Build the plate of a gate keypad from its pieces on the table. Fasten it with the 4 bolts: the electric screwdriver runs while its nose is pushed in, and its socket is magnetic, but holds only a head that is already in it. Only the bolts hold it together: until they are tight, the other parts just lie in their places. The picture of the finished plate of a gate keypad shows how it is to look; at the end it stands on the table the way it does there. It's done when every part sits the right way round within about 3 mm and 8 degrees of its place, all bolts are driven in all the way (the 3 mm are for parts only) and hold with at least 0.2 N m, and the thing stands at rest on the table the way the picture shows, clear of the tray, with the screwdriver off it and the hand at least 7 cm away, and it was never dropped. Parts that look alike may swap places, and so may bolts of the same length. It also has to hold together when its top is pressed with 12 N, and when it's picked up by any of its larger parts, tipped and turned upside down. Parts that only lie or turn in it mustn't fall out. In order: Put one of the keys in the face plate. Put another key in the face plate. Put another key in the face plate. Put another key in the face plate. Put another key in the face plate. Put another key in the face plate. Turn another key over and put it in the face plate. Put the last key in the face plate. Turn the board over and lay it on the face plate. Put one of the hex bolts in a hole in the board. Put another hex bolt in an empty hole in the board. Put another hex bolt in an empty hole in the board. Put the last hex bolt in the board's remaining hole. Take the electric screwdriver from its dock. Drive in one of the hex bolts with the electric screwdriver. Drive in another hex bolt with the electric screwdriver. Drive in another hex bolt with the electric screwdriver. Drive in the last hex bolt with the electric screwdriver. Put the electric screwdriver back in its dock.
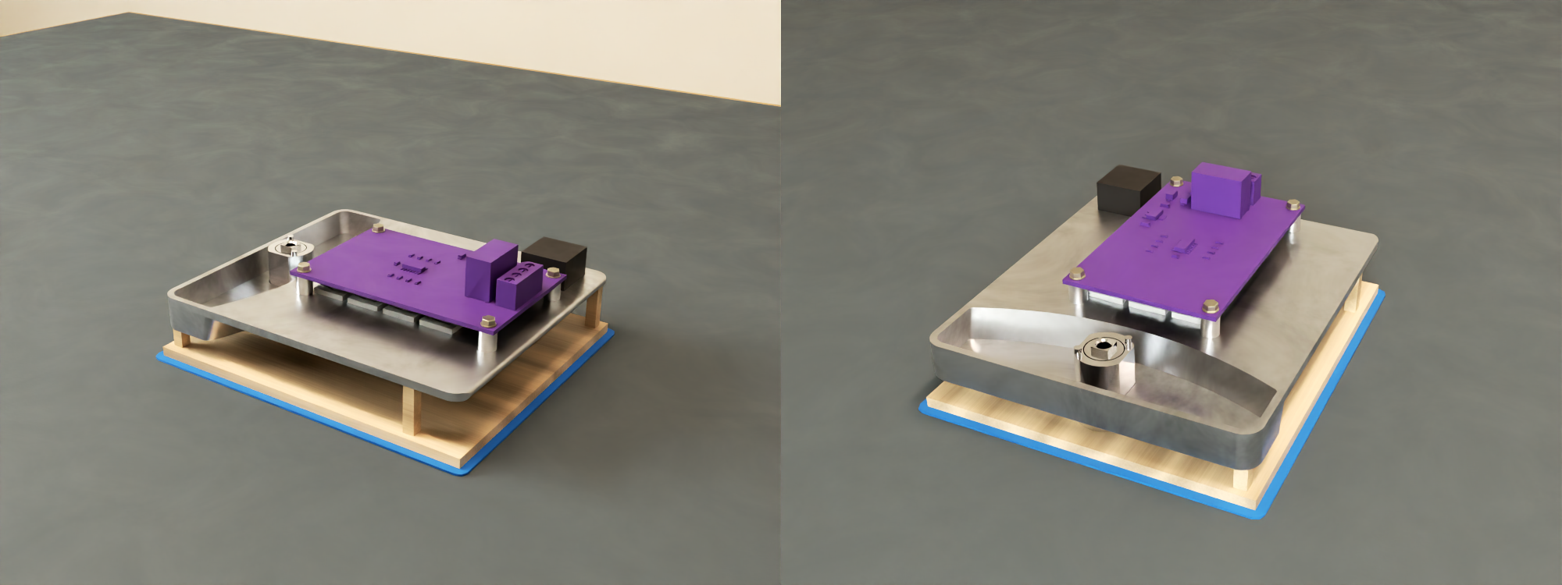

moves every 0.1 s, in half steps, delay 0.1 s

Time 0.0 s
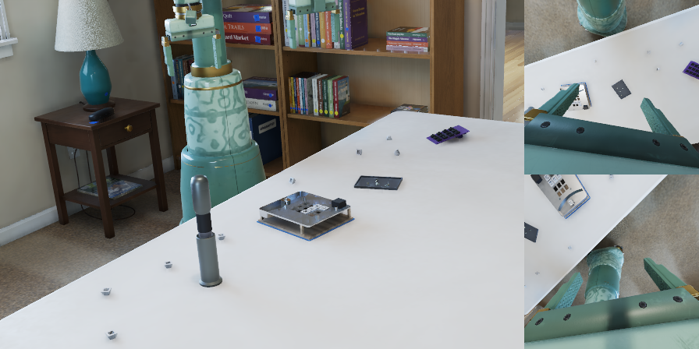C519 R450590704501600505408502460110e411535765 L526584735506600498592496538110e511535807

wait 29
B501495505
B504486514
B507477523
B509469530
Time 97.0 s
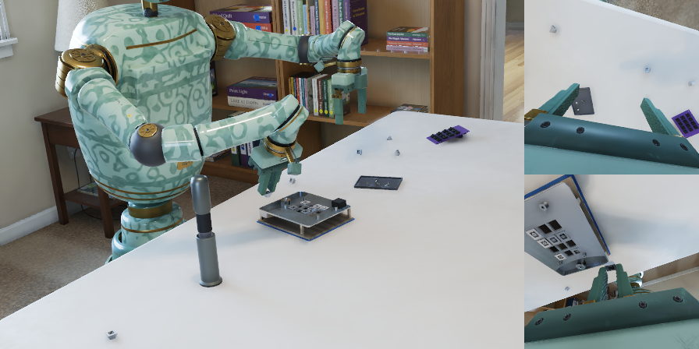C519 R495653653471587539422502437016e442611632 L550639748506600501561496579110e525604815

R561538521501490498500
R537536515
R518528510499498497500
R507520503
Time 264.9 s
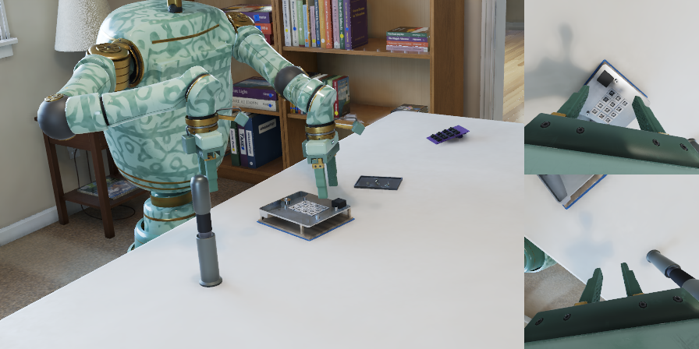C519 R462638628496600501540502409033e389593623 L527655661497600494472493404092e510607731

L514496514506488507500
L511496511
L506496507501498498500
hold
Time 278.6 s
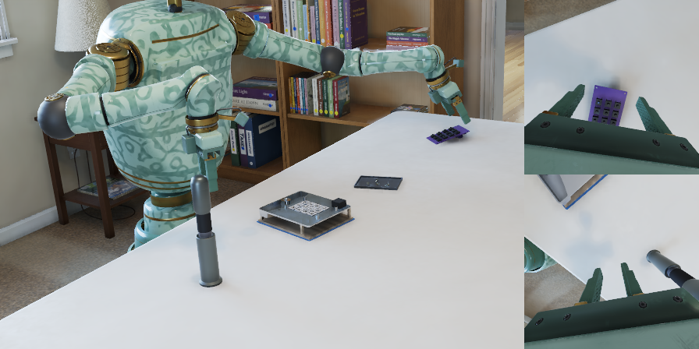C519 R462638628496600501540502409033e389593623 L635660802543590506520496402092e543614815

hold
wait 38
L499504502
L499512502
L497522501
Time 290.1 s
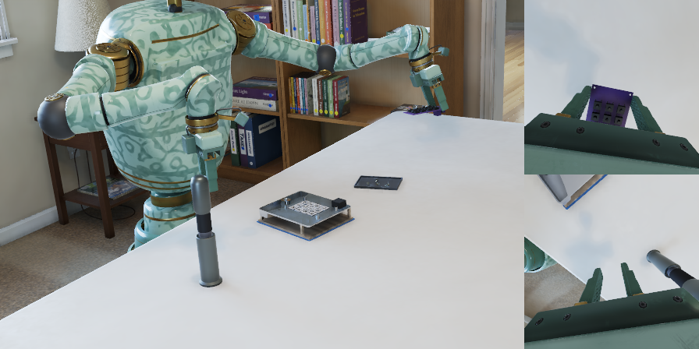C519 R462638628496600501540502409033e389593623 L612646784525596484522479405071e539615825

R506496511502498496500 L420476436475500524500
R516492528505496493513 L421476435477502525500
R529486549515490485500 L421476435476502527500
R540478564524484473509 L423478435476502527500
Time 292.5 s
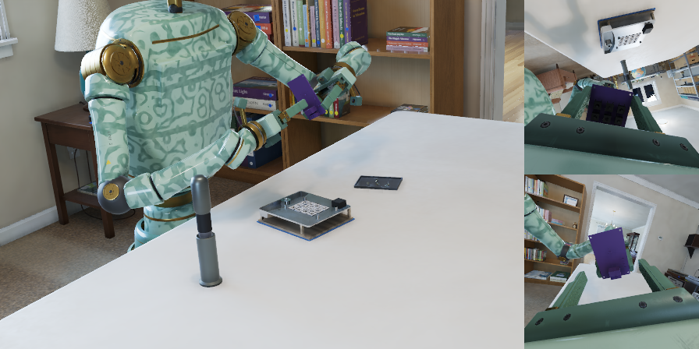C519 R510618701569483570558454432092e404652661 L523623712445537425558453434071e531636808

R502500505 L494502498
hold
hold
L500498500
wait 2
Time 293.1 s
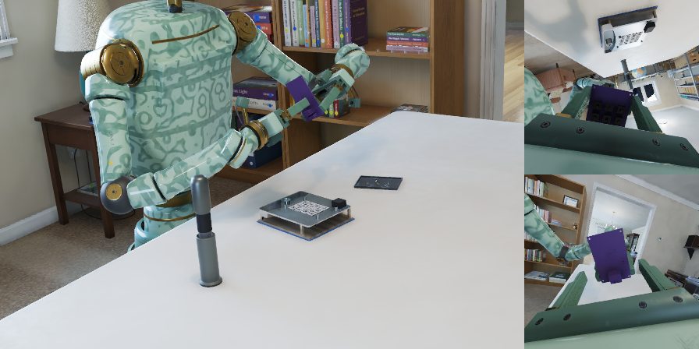C519 R511618701569483570557454432092e404652661 L522624712445537425558453434071e531636808

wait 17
R504498506
R510496513
R516494520
R520492524
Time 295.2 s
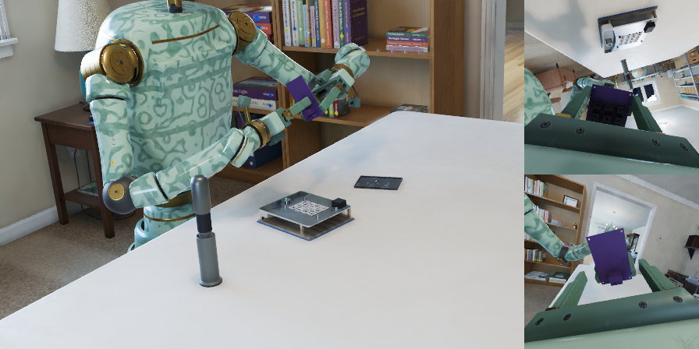C519 R513617704569483570557454432092e407652662 L522624712445537425558453434071e531636808

R522490524
R523490523
R516494518
R511498511
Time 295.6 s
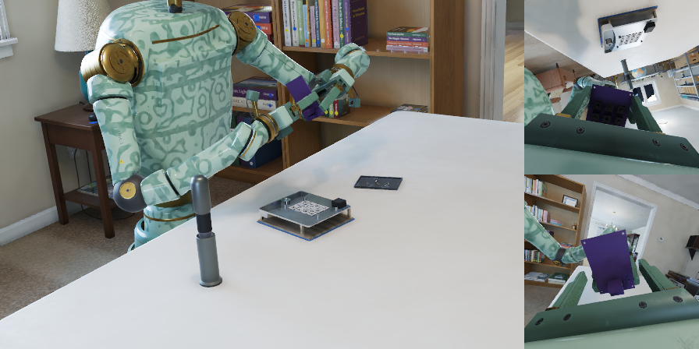C519 R518616709569483570558454432092e412652663 L522624712445537425558453434071e531636808

R506498507
R502498505
hold
hold
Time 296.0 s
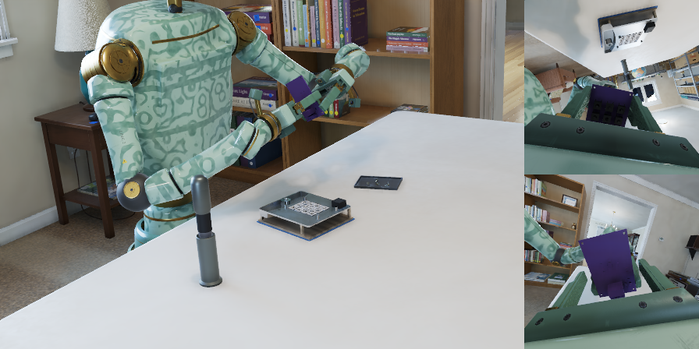C519 R519616710569483570558454432092e414652664 L522624712445537425558453434071e531636808

R500498500498500499495
hold
R499500502500500500495
R497500501
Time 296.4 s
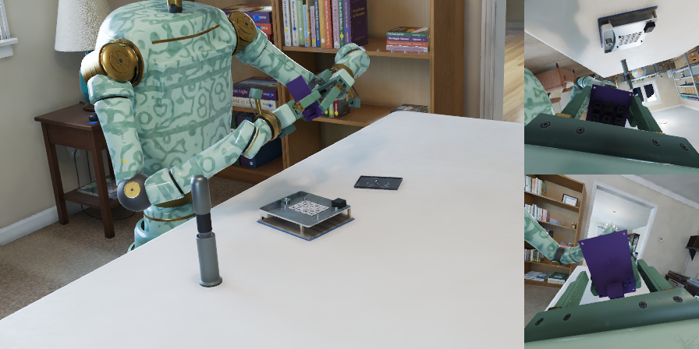C519 R519616710569483570557454432082e414652664 L522624712445537425558453434071e531636808

R497500501500500500495
hold
R500498500500500500495
R500498500
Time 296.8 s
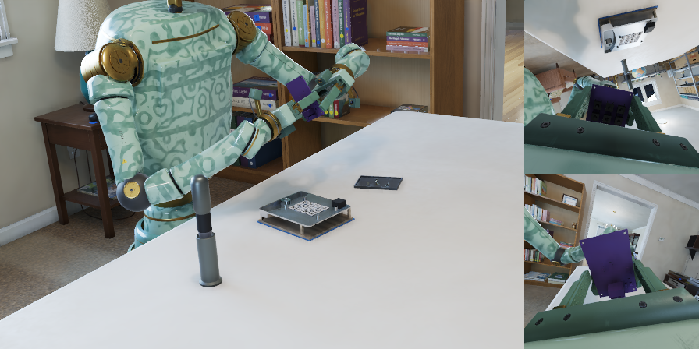C519 R519616710569483570557454432072e414652664 L522624712445537425558453434071e531636808

R500498500500500500495
hold
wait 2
R497500501501500498495
hold
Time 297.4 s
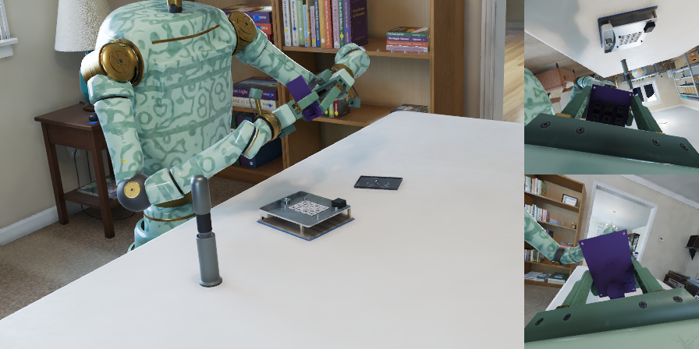C519 R519616710569483570557454432070e414652664 L522624712445537425558453434071e531636808

R499500502500500500504
hold
hold
hold
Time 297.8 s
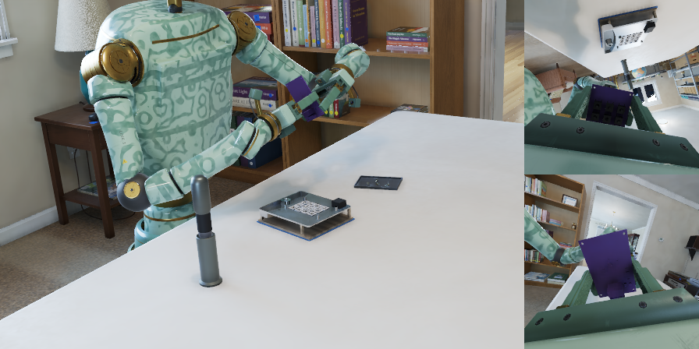C519 R519616710569483570557454432070e414652664 L522624712445537425558453434071e531636808

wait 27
L500498500498500499514
hold
hold
R498498499
L499500502500500500503
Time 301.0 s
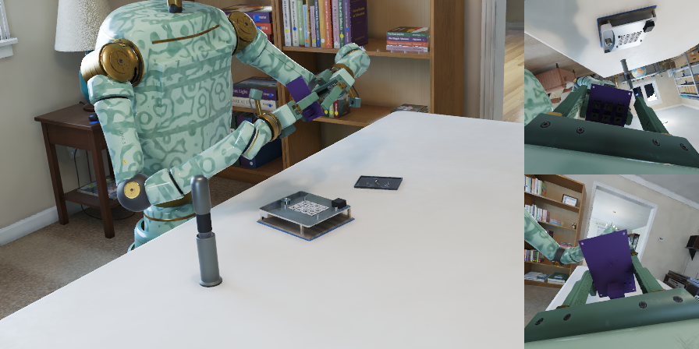C519 R519616710569483570557454432070e414652664 L522624712445537425558452434085e531636808

L500498504
L503494508
L510490517
L521484528
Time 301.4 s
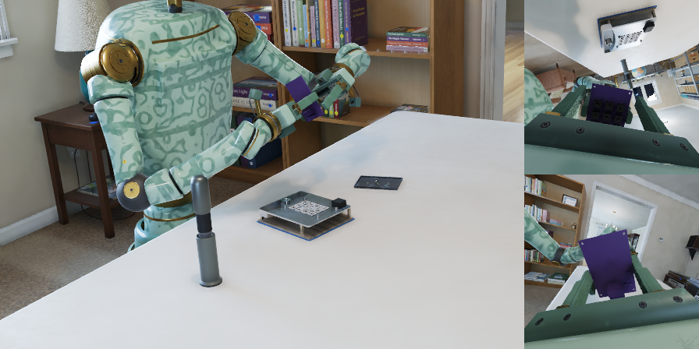C519 R519616710569483570557454432070e414652664 L523623713445537425558452434088e531635810

L529476540
L530478543
L522498531504502495500
L515520521510504487500
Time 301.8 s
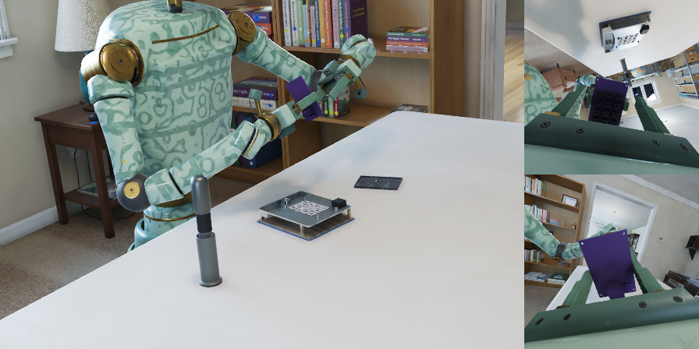C519 R519616710569483570557454432070e414652664 L529619721445537425558452434088e533631816

L512530518519508469500
L512532518530514454489
L512532518535518447500
L512532518538520446487e537450468
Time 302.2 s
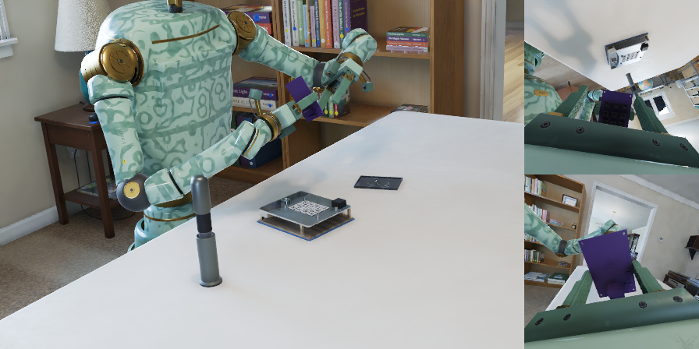C519 R519616710569483570557454432070e414652664 L532625725453562438539451422077e539622815

L512530518540522450500
L512528518542526450487
L512528518543526453500
L512528518542526457487
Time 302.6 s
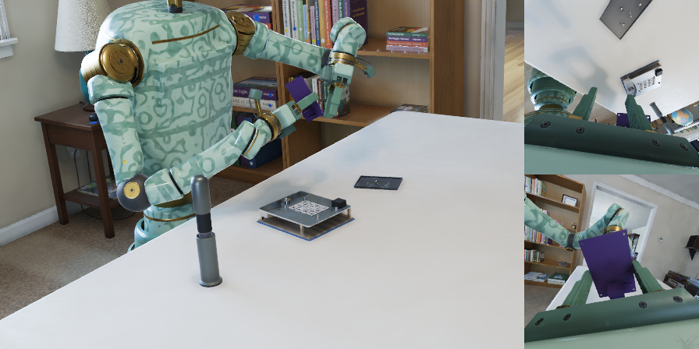C519 R519616710569483570557454432070e414652664 L534631728473591467508468406051e546611805

L512524518536522465500
L513520516530518476496
L510514513519510486500
L507508509509504493500
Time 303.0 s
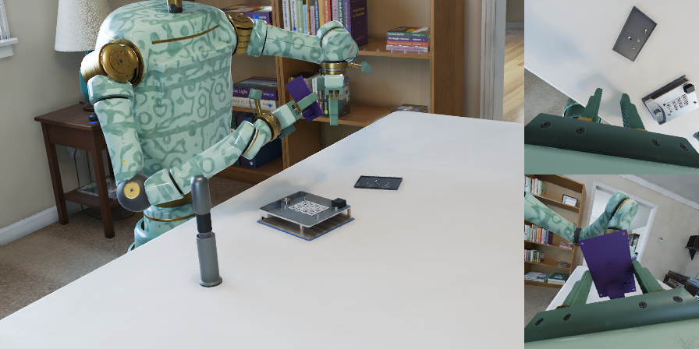C519 R519616710569483570557454432070e414652664 L537636731493600494488493401034e549605799

L503502508503502497500
L500500504
L499500502
hold
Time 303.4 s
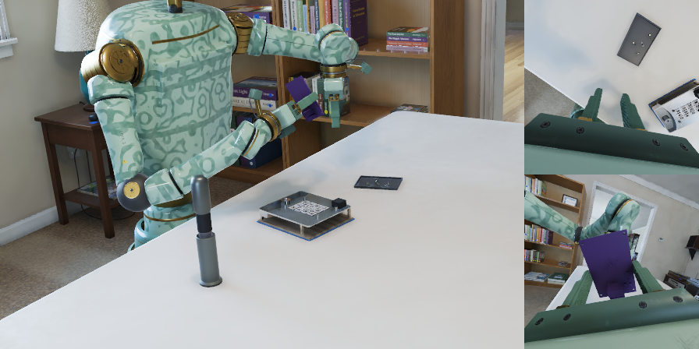C519 R519616710569483570557454432070e414652664 L538637732495600496487495401034e549605799

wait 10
R499492497
R499476491
R498468478496500500500
R496480457479502504500
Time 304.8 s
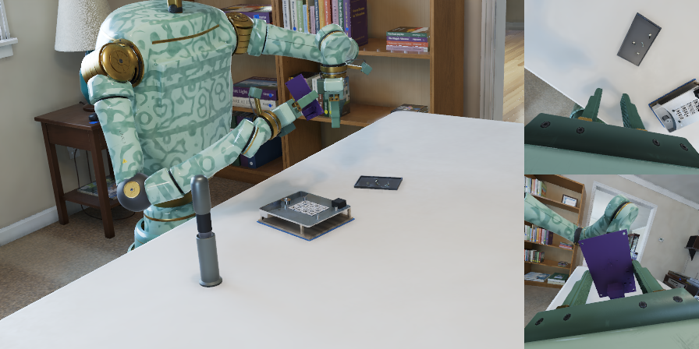C519 R519613708569483570557454432070e414650660 L538637732495600496487495401034e549605799

R493498443464502509500
R493522443455500509500e492434421
R497538451452498510500
R499544456450498512500
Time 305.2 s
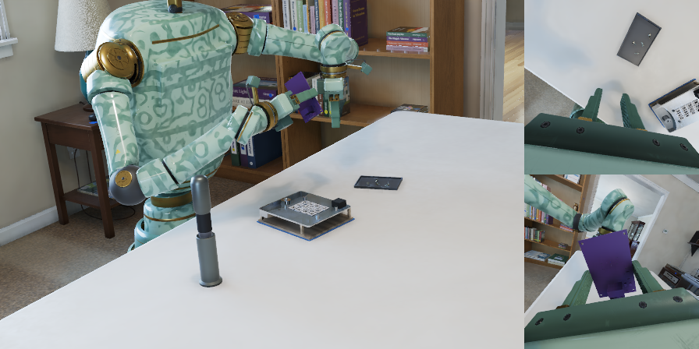C519 R518614697570507571560441447070e413637645 L538637732495600496487495401034e549605799

R500546459449496513500
R499546461449494513500
R498544462449492513500
R499544461449488513500
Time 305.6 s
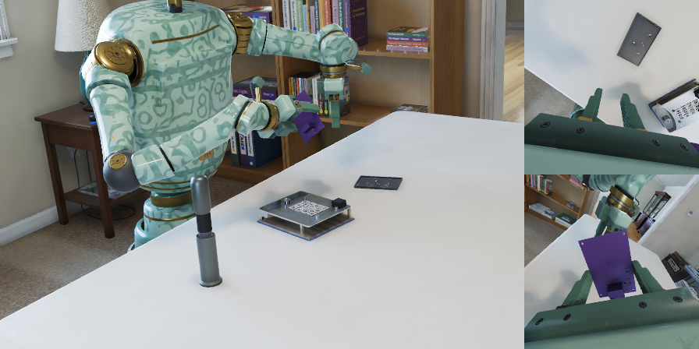C519 R518624689565539565568431473070e415626636 L538637732495600496487495401034e549605799

R499544461450486516500
R496542462452486517500
R496540462452484517500
R498540462453480519500
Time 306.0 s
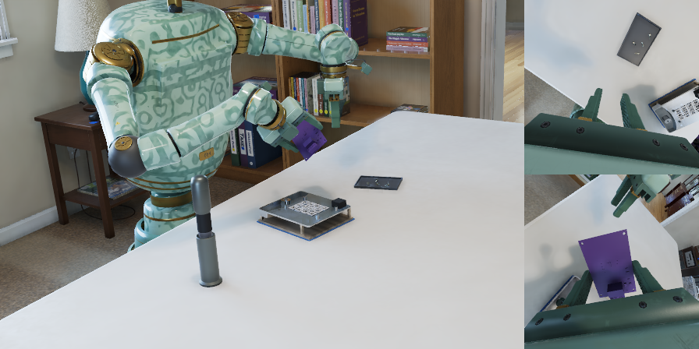C519 R517634680551571549578438510070e422617633 L538637732495600496487495401034e549605799

R500542463455480520500
R500542463455480520500
R497542460457478521500
R497542460460476522500
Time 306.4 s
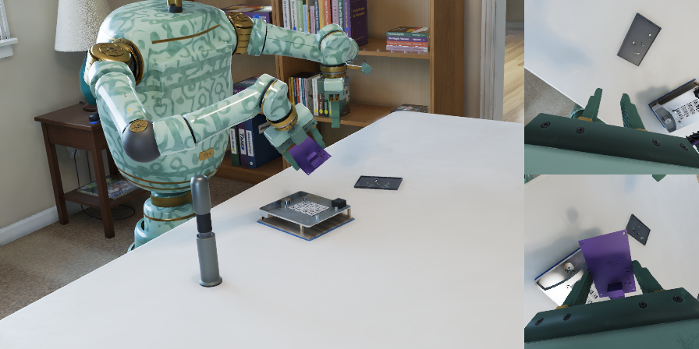C519 R518642674534589532582455537070e432610634 L538637732495600496487495401034e549605799

R497546460462476523500
R497548460461474525500
R497548460466476525500
R498542462471480523500
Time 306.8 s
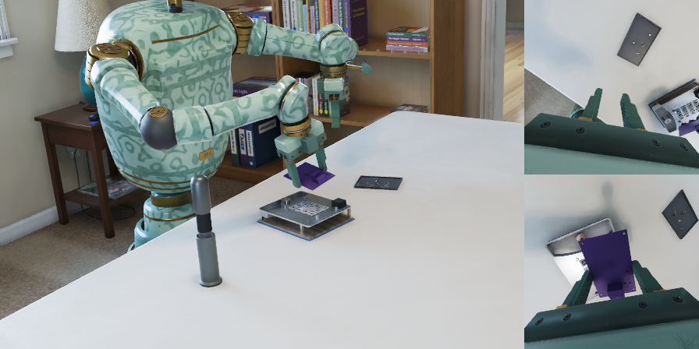C519 R517653665512599510578484561070e442606638 L538637732495600496487495401034e549605799

R500536470478484517500
R502526479487490510500
R500518489
R499510493
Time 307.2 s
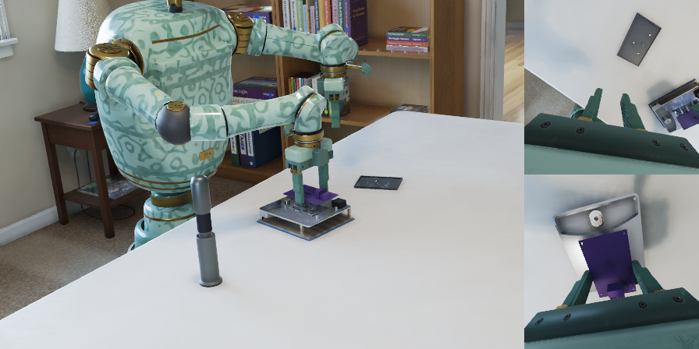C519 R518661660501600497572501570070e446606642 L538637732495600496487495401034e549605799

R498504495
hold
hold
hold
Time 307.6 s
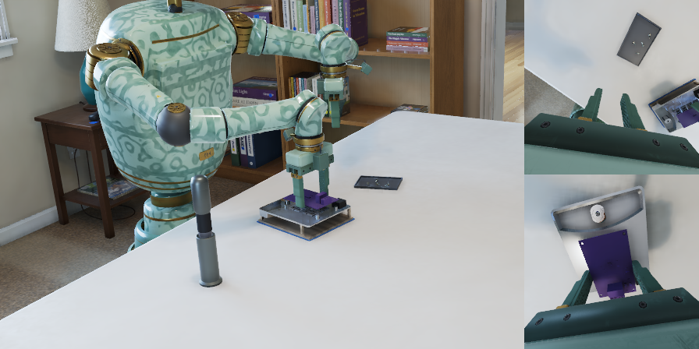C519 R517662659501600497572501569070e446607641 L538637732495600496487495401034e549605799

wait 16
R497502501
R498506499498500499500
R498508499
R498506499498502499500
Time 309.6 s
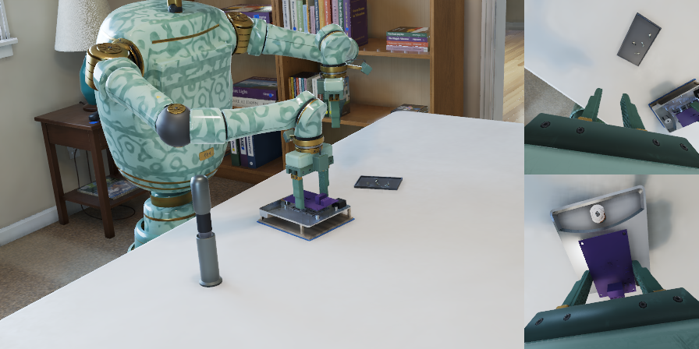C519 R517663659501600497572501569070e446608641 L538637732495600496487495401034e549605799

R498506499
R498506499
R500508500
R500508500
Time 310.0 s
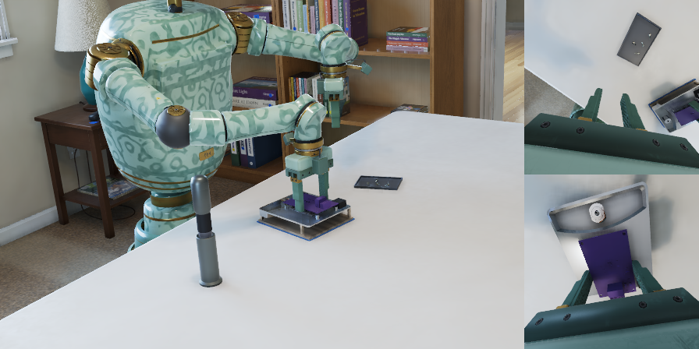C519 R517665658501600496573502569070e445608642 L538637732495600496487495401034e549605799

R499508502
R499506502
R498498499
hold
